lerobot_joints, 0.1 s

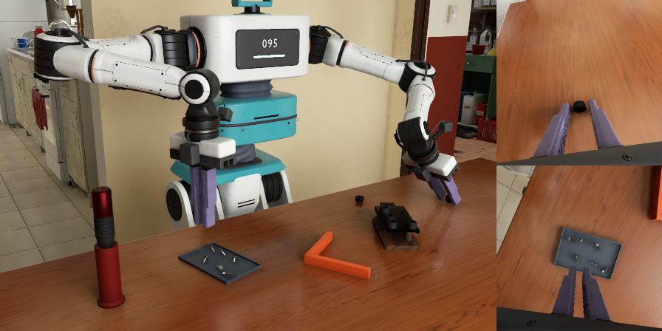R joints 97 72 -106 114 -92 81 -65, 400 -345 98, 1 0 -100, 95 30 1, 12. L joints 70 39 -96 92 -130 106 -36, 470 358 18, 3 65 -76, 100 -5 0, 34. Torso joints 333. Base. Camera 1196 -792 480, -79 54 -29, 57 82 0
{"right_j1.pos": 97.2, "right_j2.pos": 71.9, "right_j3.pos": -106.0, "right_j4.pos": 114.1, "right_j5.pos": -91.8, "right_j6.pos": 80.6, "right_j7.pos": -65.4, "right_grip.pos": 9, "left_j1.pos": 70.4, "left_j2.pos": 38.6, "left_j3.pos": -95.9, "left_j4.pos": 91.8, "left_j5.pos": -129.8, "left_j6.pos": 105.9, "left_j7.pos": -36.0, "left_grip.pos": 27, "t1.pos": 332.7, "forward.pos": 0.0, "left.pos": 0.0, "turn_left.pos": 0.0}

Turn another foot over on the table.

{"right_j1.pos": 97.2, "right_j2.pos": 71.9, "right_j3.pos": -106.0, "right_j4.pos": 114.2, "right_j5.pos": -91.8, "right_j6.pos": 80.6, "right_j7.pos": -65.3, "right_grip.pos": 9, "left_j1.pos": 70.6, "left_j2.pos": 40.5, "left_j3.pos": -94.6, "left_j4.pos": 92.9, "left_j5.pos": -128.4, "left_j6.pos": 104.1, "left_j7.pos": -37.1, "left_grip.pos": 27, "t1.pos": 332.7, "forward.pos": 0.0, "left.pos": 0.0, "turn_left.pos": 0.0}
